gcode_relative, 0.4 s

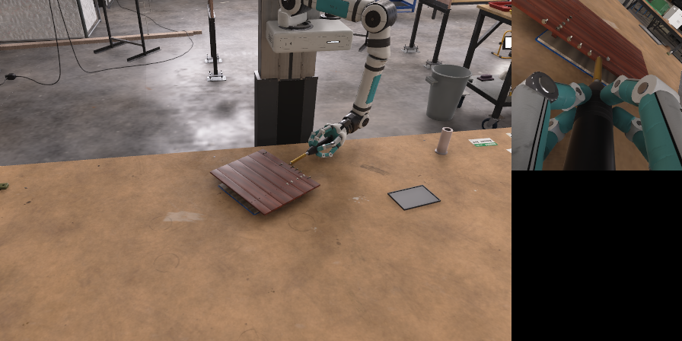R 439 17 59, 51 -84 -20, -84 -44 -30, 27, tips 0 -22 145, 19 -7 144, 12 16 145, -12 18 145, -22 -7 145. Base. Camera 1743 -396 864, -82 11 -56, 14 99 0

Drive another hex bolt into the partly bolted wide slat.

G91 G1 X-10.9 Y19.8 Z3.7 A0.0 B0.0 C0.0 S11.4
